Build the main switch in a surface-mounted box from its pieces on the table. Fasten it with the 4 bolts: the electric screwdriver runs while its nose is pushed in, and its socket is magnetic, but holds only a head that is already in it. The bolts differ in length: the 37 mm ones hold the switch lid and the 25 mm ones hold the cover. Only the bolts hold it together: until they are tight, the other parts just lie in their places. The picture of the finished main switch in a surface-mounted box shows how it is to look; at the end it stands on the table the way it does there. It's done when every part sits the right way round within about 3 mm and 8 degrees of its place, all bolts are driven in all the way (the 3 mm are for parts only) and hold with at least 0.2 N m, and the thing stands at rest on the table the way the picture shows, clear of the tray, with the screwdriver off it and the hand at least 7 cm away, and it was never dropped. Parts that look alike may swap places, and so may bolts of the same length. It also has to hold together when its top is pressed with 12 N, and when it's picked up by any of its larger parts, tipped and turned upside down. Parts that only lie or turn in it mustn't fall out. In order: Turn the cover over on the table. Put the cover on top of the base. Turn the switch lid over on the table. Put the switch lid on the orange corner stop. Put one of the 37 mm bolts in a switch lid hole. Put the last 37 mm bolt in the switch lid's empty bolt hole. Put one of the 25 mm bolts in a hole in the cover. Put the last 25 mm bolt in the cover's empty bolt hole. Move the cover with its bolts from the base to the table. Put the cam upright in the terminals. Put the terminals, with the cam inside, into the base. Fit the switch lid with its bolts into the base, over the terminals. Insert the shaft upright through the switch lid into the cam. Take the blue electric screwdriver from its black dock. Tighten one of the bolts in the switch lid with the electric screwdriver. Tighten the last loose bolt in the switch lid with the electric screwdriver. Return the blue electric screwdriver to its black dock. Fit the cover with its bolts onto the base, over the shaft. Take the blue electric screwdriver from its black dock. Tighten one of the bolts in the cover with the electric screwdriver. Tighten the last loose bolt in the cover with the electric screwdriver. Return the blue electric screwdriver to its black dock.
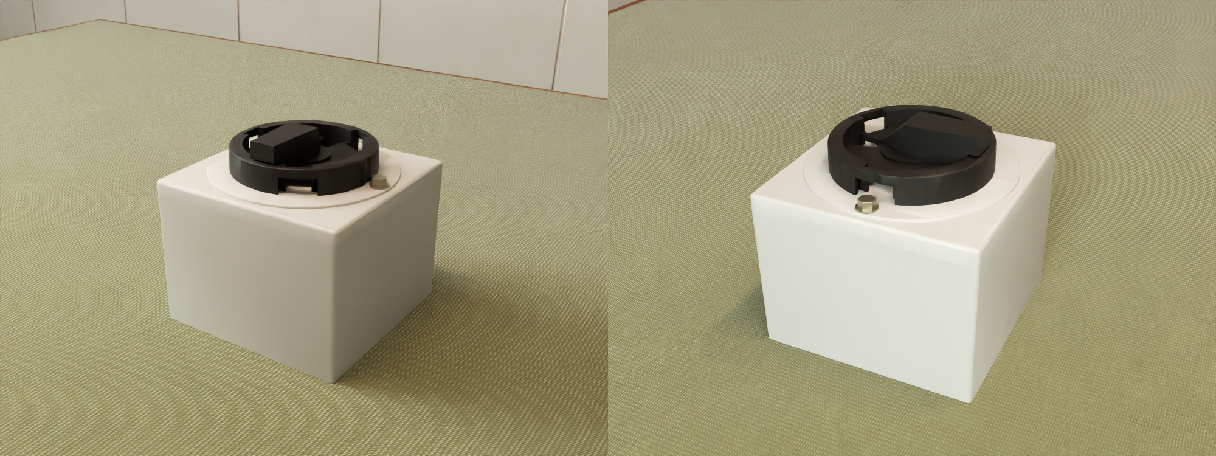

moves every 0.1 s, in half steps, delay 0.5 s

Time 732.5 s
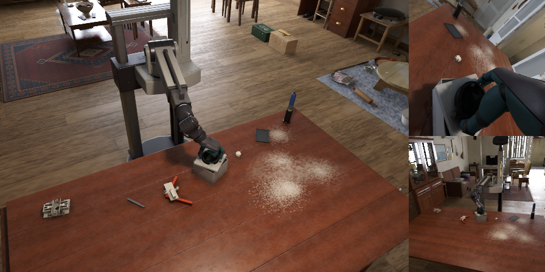C541 R517754509500600491599501511082t515496622i524593622m506594624r492529564l483531556e482699530

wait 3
R500496497
R500490497
R498480499
R498472499
R500468500
R501466498500502500500
R511464495500508500500
R520468492500514500500t502535498
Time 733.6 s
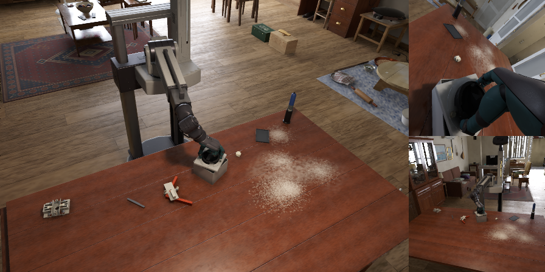C541 R517751509500600491599501511082t516496622i524593622m506594624r492529564l483531556e482697530

R530476489500522500500
R537484487500528500500
R538492485500530500500
R538496485498530499500i498478501
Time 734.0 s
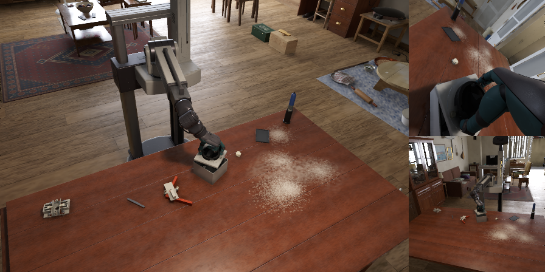C541 R518745509500600491600501509082t516496622i524593622m506594624r492529564l483531556e482691530

R537500487498530499500
R535502489500530500500
R533504489500528500500
R533504489498528499500
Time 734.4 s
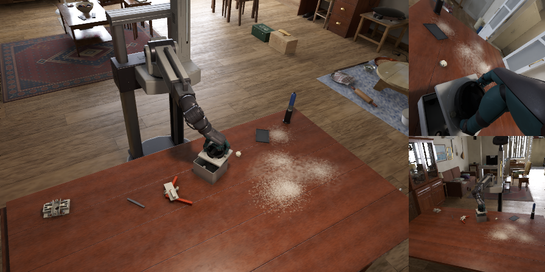C541 R525741507498600492600501490082t515496622i524593622m506594624r492529564l483531556e488688533

R531504491498526499500
R530506492500526500500
R529506491500526500500
R529506491498526499500
